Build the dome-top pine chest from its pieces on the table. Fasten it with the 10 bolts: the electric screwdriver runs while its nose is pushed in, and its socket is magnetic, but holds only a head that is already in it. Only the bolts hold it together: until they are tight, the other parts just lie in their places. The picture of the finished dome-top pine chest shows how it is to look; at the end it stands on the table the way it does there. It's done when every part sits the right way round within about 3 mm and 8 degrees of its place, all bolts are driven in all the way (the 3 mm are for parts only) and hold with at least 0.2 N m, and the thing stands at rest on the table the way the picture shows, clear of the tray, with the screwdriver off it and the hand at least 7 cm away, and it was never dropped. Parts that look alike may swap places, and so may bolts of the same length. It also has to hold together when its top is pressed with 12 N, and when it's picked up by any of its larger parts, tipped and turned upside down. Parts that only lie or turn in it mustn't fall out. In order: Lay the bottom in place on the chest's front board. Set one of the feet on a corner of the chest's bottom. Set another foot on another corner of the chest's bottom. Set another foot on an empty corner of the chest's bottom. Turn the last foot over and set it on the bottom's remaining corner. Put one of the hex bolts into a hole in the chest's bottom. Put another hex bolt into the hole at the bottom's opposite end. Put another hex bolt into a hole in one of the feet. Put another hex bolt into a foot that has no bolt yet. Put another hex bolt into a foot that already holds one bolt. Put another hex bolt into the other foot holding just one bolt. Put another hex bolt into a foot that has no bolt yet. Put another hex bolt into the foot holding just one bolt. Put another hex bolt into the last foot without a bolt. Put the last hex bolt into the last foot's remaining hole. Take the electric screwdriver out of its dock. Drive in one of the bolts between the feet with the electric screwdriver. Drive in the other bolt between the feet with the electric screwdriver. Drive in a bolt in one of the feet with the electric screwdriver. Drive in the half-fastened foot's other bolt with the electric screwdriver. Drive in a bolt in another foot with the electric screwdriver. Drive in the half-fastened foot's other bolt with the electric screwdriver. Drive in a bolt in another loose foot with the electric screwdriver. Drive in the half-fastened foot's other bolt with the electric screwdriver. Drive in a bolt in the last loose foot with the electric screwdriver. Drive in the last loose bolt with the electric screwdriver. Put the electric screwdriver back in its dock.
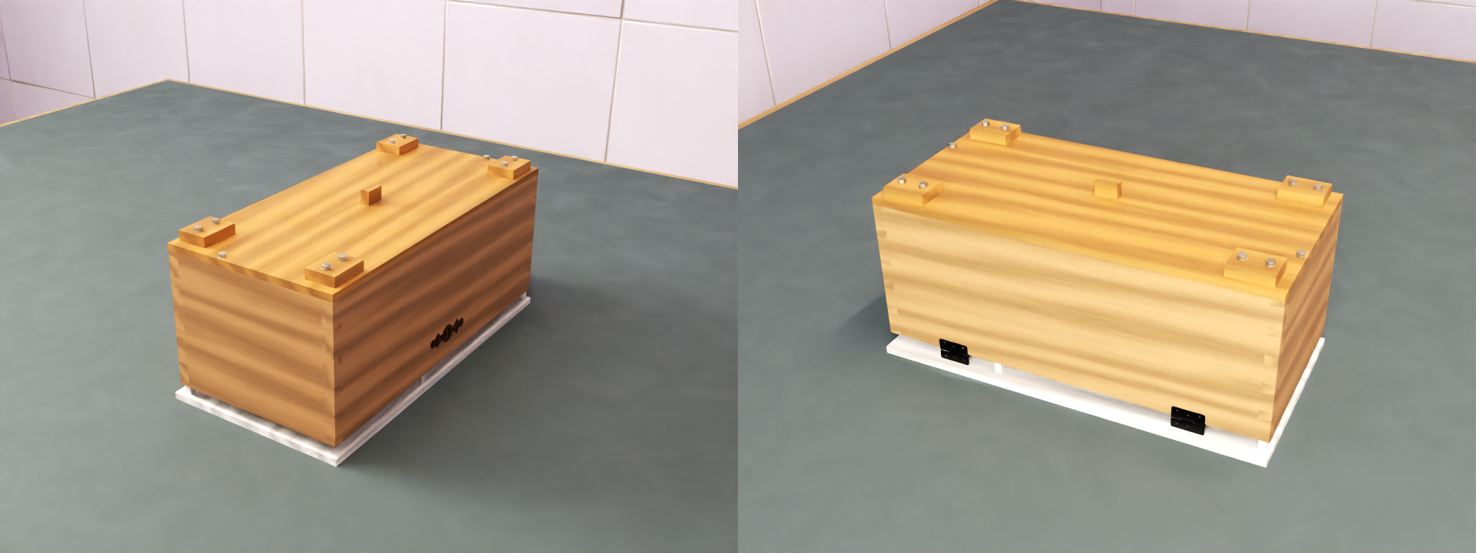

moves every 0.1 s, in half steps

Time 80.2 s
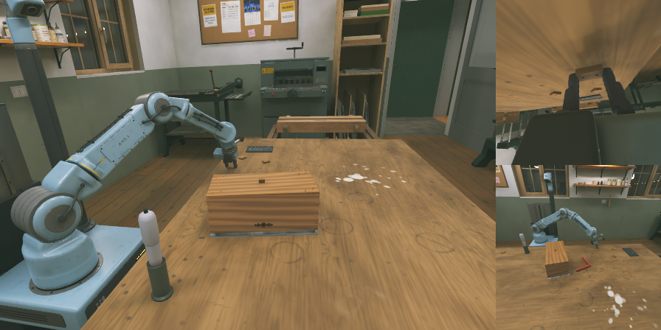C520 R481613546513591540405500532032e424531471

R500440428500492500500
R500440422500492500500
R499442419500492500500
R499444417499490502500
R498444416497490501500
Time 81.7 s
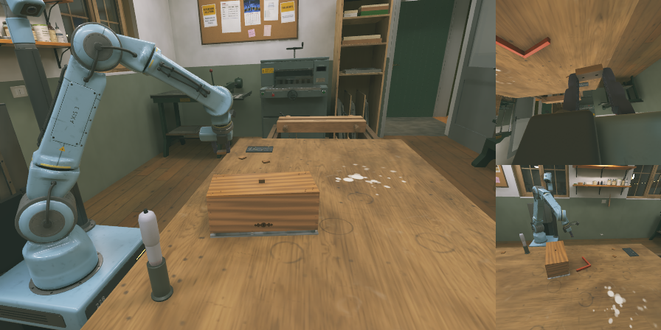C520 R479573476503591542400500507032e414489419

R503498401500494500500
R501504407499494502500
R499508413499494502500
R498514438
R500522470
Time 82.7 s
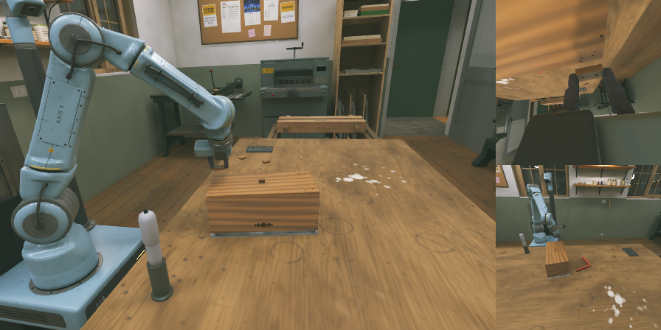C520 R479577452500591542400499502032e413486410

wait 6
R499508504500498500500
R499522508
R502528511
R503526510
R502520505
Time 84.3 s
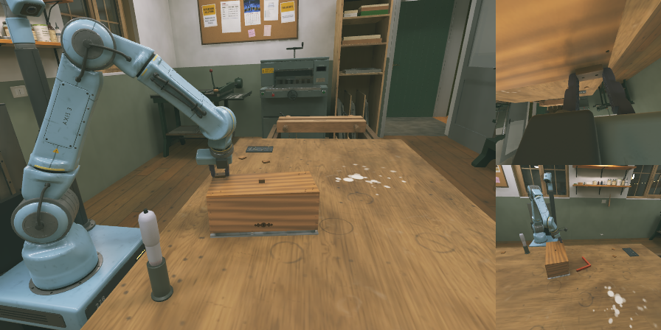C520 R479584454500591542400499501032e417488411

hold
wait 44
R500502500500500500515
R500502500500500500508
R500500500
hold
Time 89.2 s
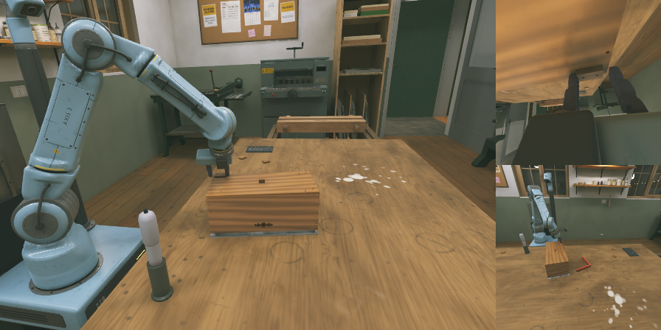C520 R479584454500591542400499501040e418489411

hold
R503500499
R505496498
R505480498
R500460494500498500500
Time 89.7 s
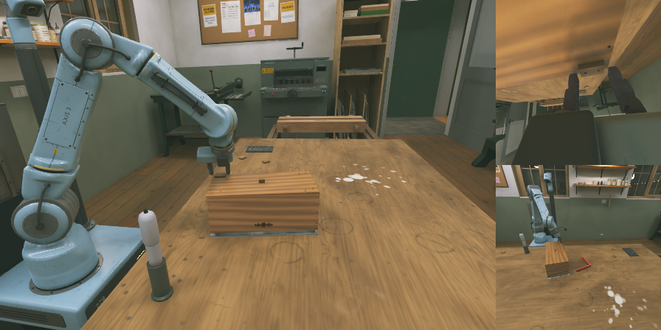C520 R480581453500591542400499501040e417488411

R490442475500490500500
R480432448500480500500
R476430434500476500500
R477430433500474500504
R478432431500472500500
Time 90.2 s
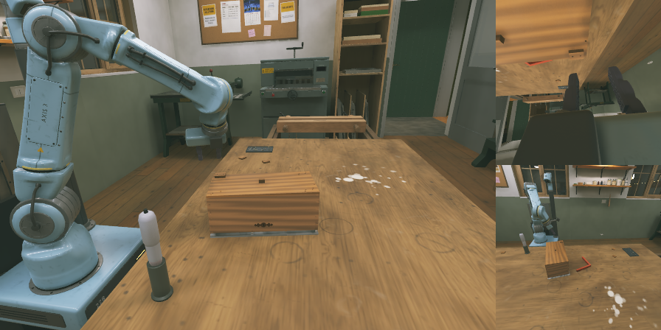C520 R475563438492591541402500481044e406483404

R478436424500470500500
R475448421500472500500
R470458417499474502497
R467472408499476502500
R468488398500476500500
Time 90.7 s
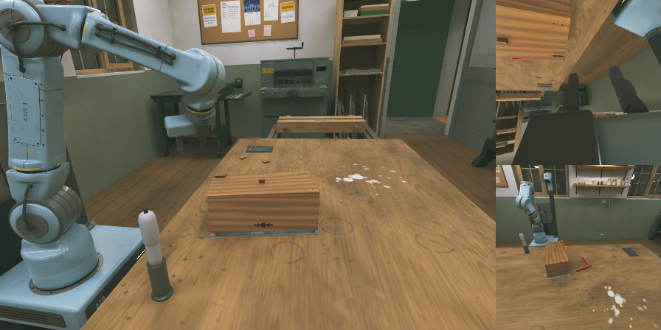C520 R467551415482591538409500458042e398481397

R467496400500478500500
R466498403499480502500
R465498405499480502500
R468498404500480500500
R468502404500478500500
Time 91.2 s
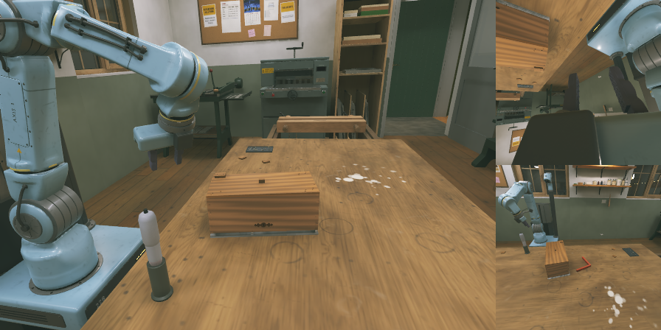C520 R458550389475591534419500441042e395480393

R466506403497478501500
R469506402497480501500
R469506400500480500500
R469506402500480500500
R465502401500480500500
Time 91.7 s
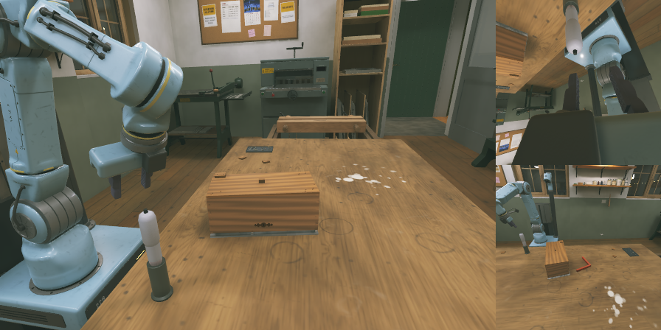C520 R450551365470591529430500428042e397481388

R465498401500480500500
R468500398499480502500
R468512398499478502500
R469526402500476500500
R473548419498474499500
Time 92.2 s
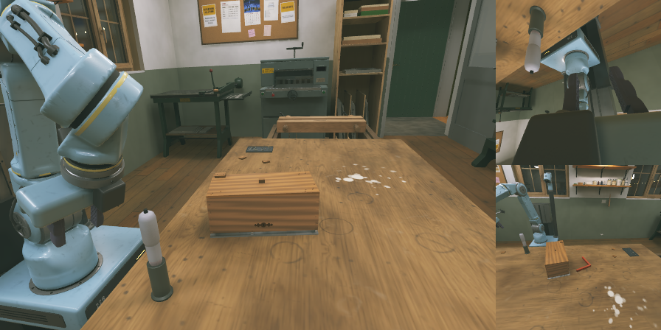C520 R441554337464590523446500416042e403484380

R478568437498474499500
R484586454500474500500
R489596464500474500500
R494598470498474499500
R494598470498474499500
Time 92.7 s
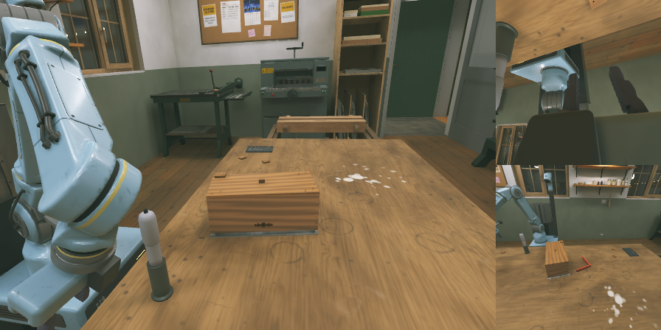C520 R437579324459590513471501404042e413489371

R491598471498476499500
R490598473498476499500
R490594473498476499500
R493584472498480499500
R498566482498488499500
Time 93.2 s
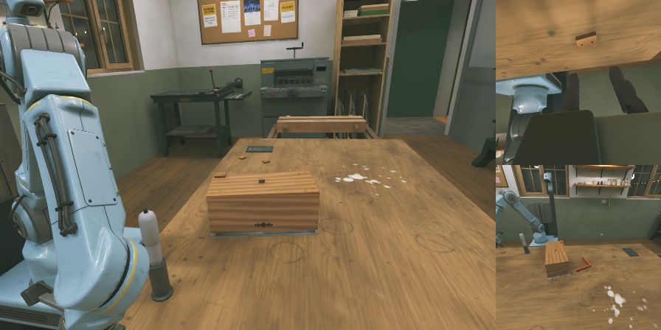C520 R434603316457590504491500400042e424497361

R500546494500494500500
R501524498
hold
hold
hold
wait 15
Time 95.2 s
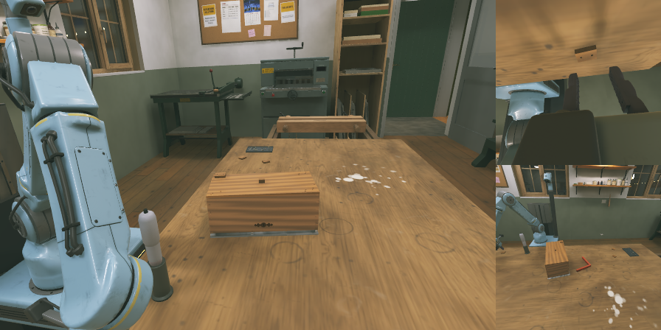C520 R434608315457590503493500400042e427500359

R497504501
R492518506500498500500
R485532507
R486540504500498500500
R492540499
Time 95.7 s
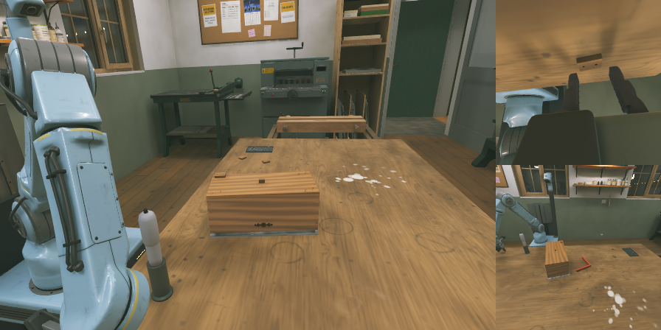C520 R432615316457590503494500400042e429502357

R498528499
R498512499
hold
hold
R500500500
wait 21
R500500500500498500460
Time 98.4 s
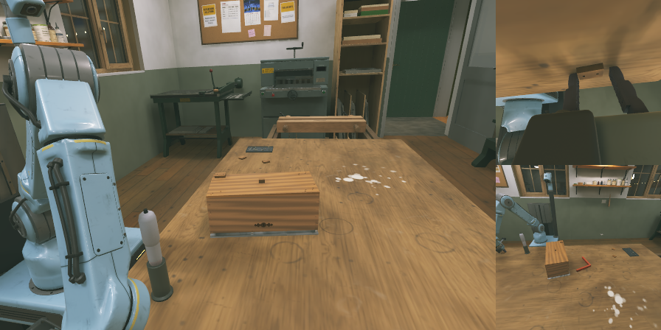C520 R431618316457590503494500400042e430504355

R500500500500498500460
R500500500500500500461
hold
hold
hold
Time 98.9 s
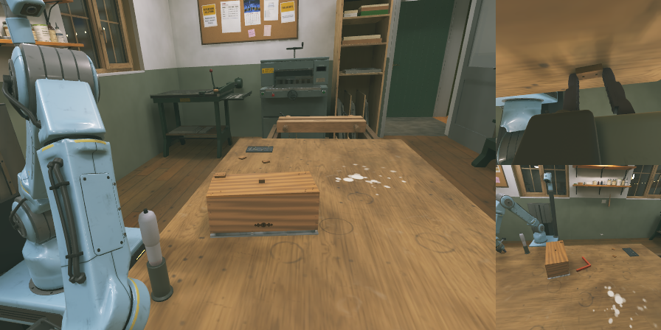C520 R431618316457590502495500400032e430504355

R500498500
R500482500
R501462503500502500500
R503436510501510498500
R505418515500518500500
